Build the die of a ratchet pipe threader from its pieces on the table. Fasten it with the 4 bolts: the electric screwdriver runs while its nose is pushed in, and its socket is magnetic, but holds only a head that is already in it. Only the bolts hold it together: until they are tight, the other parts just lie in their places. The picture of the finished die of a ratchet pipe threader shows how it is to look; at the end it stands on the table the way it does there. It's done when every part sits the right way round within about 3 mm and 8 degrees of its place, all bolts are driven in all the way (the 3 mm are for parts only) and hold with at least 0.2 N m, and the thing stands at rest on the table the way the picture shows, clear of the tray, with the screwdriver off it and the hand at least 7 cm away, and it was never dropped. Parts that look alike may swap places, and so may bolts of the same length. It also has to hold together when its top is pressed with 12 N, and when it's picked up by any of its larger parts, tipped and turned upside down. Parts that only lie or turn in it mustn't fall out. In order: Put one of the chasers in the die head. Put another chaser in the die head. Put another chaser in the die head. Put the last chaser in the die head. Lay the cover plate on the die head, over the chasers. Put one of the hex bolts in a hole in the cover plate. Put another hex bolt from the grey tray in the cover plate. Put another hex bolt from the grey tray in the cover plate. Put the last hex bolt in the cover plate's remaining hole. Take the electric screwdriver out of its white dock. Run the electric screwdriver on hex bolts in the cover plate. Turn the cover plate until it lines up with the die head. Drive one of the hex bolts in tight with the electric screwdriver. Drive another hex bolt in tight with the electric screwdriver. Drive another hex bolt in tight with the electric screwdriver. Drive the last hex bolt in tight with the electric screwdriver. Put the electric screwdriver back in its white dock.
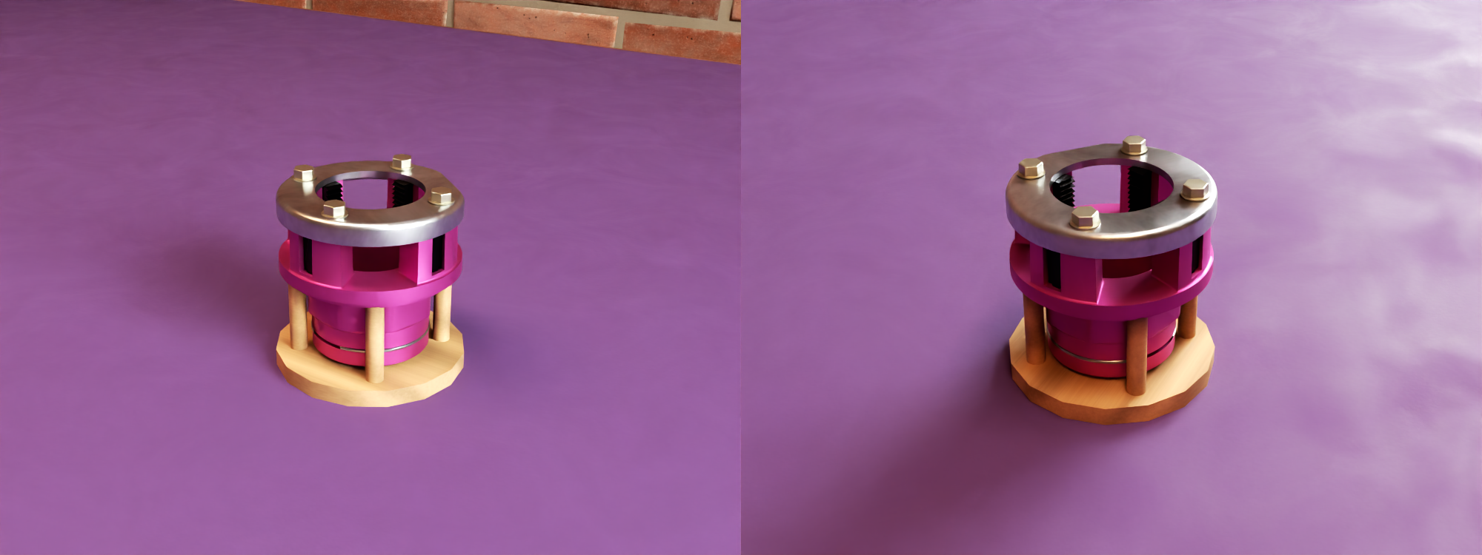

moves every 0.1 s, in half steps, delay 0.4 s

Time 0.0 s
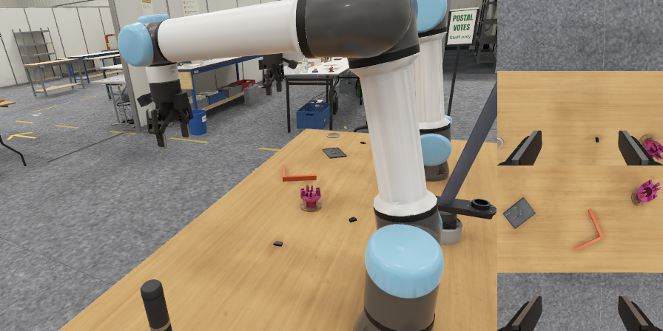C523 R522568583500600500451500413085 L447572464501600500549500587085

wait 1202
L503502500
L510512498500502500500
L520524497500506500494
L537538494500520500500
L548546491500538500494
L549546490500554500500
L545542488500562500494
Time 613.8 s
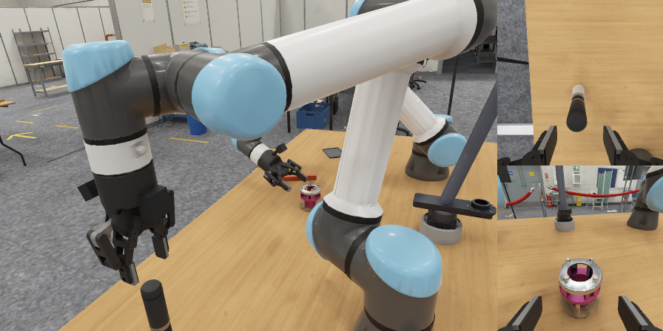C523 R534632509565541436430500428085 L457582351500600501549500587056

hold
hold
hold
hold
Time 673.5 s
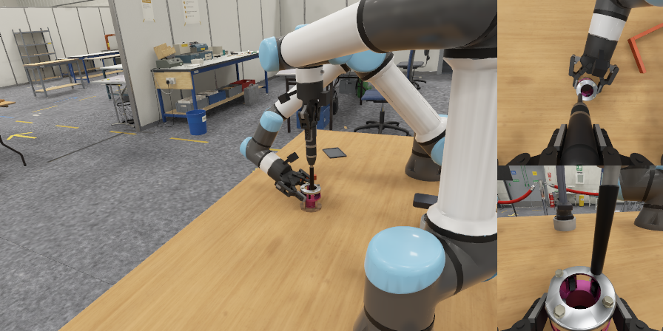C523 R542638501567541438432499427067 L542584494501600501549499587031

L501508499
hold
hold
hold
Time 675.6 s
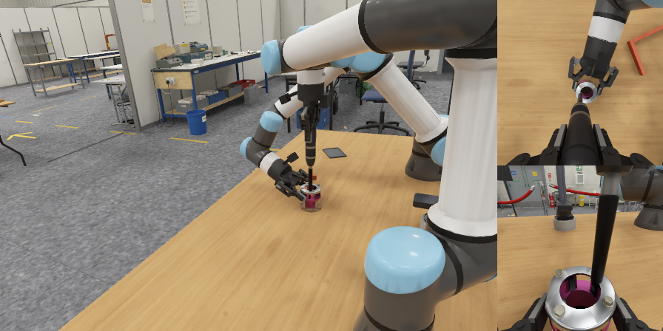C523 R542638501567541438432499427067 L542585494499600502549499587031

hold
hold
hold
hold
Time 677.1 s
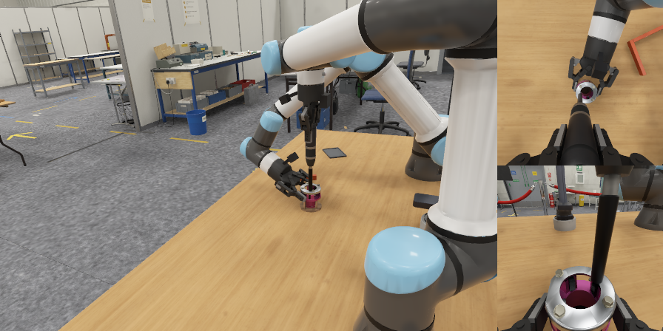C523 R542638501567541438432499427067 L542585494499600502549499587031

hold
hold
hold
hold
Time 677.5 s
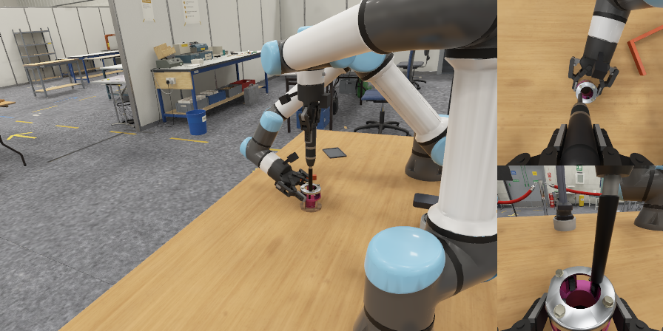C523 R542638501567541438432499427067 L542585494499600502549498587031

hold
hold
hold
L503510497
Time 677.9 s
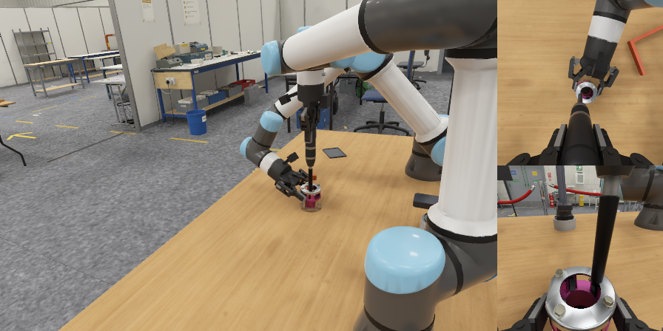C523 R542638501567541438432499427067 L542585494499600502549498587031

hold
hold
hold
hold
hold
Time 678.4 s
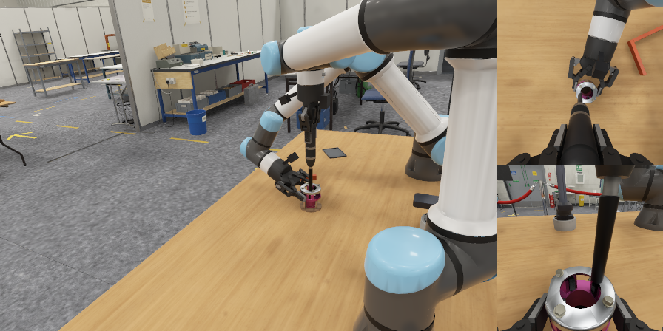C523 R542638501567541438432499427067 L542585494499600502549499587031

hold
hold
hold
hold
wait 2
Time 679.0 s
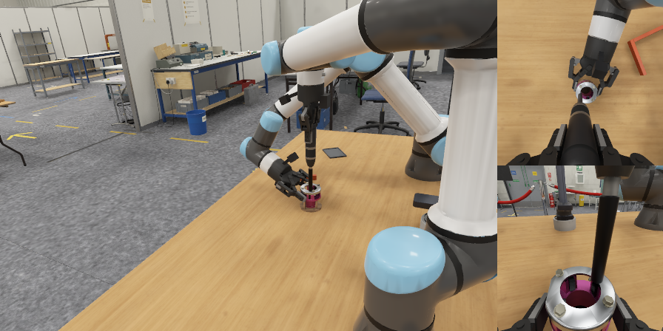C523 R542638501567541438432499427067 L542585494499600502549499587031

hold
hold
hold
hold
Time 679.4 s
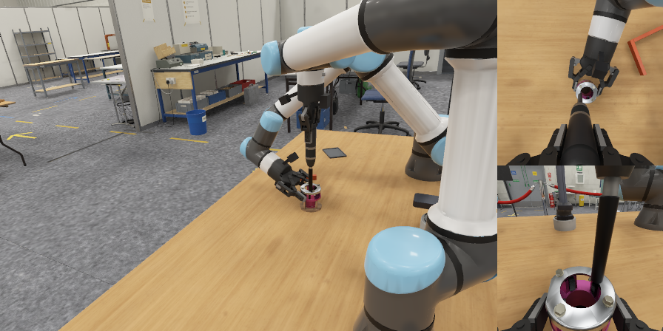C523 R542638501567541438432499427067 L542585494499600502549499587031

hold
hold
hold
hold
hold
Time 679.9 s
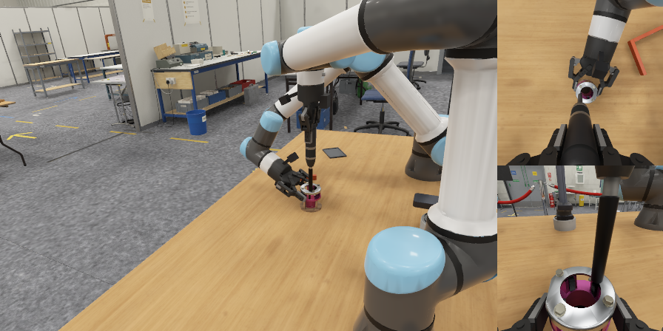C523 R542638501567541438432499427067 L542585494499600502549499587031

hold
hold
L501508499
hold
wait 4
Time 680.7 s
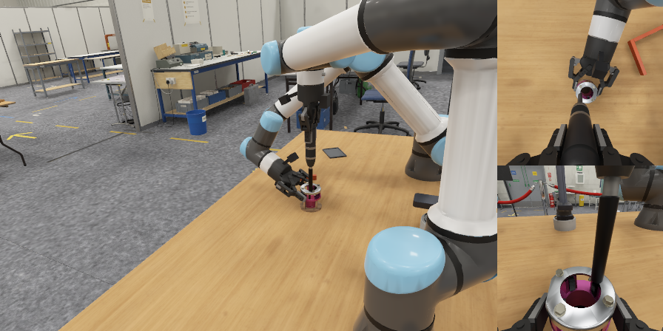C523 R542638501567541438432499427067 L542585494499600502549499587031

hold
hold
hold
hold
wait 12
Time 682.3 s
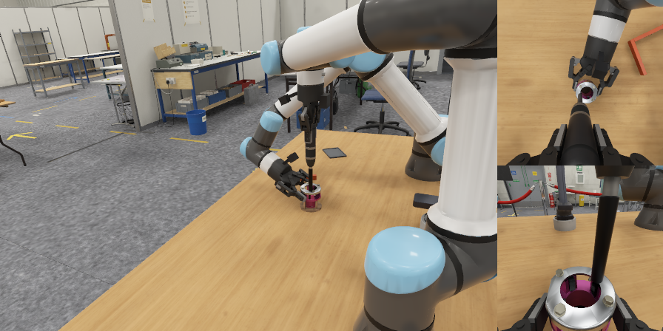C523 R542638501567541438432499427067 L542585494499600502549499587031

hold
hold
hold
L503510497
hold
L503508497
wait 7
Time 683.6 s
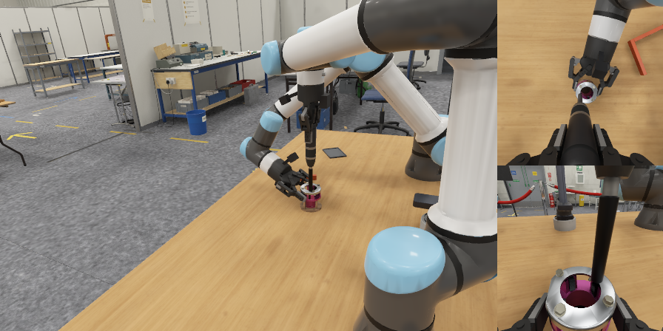C523 R542638501567541438432499427067 L542585494499600502549499587031

hold
hold
hold
hold
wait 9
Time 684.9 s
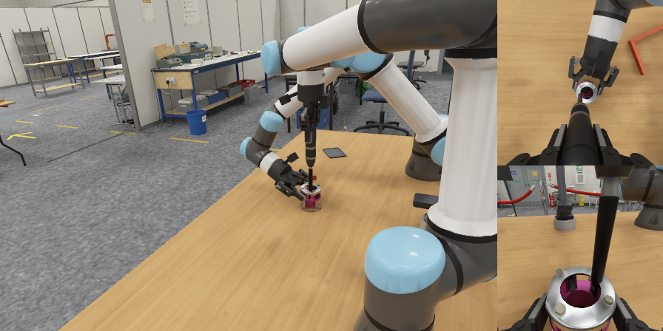C523 R542638501567541438432499427067 L542585494499600502549499587031

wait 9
L503502497
L503494497
L503490497
L500488497
L499484499
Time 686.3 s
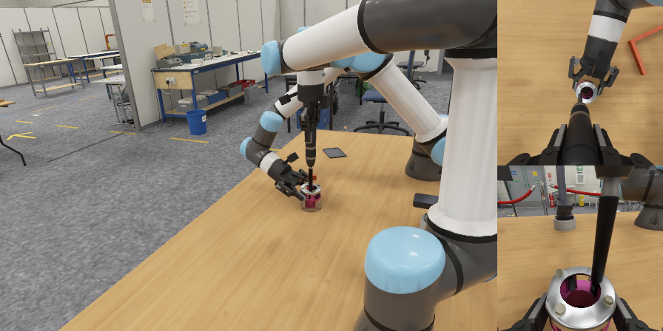C523 R542638501567541438432499427067 L542585494499600502549499587031

L500484500
L501488501
L500494500
hold
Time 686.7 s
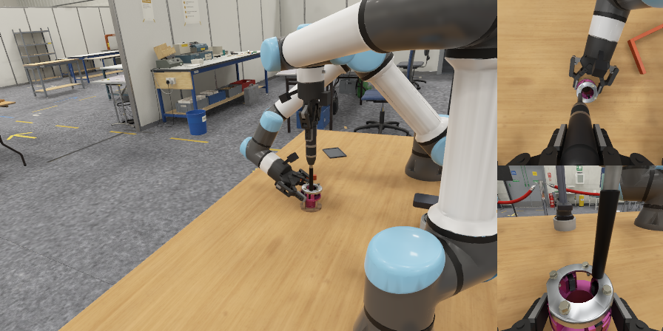C523 R542638501567541438432499427067 L542583494500600500549500587031

hold
hold
hold
hold
